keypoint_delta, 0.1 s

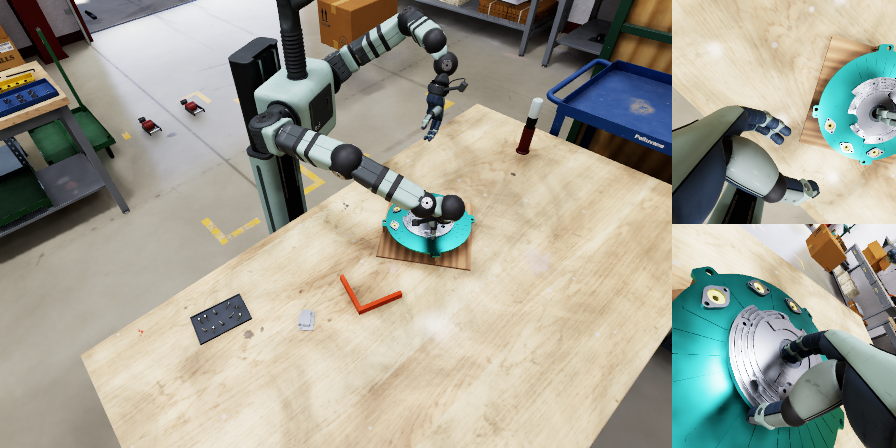R 221 926 854, -4 100 0, 0 0 100, 62, tips 13 3 105, 20 78 105, 6 77 106, -8 36 47. L 229 748 1095, -54 50 -68, -31 -87 -39, 55, tips 13 -5 105, 20 -73 105, 6 -73 105, -9 -34 55. Base. Camera 983, -5 72 69, 100 7 0

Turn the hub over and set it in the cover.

R501499499498500518498499488t501516500i501492501m498493500r500499501 L500500500498496499501504502t500499500i500499500m500499500r500500500 B500500500
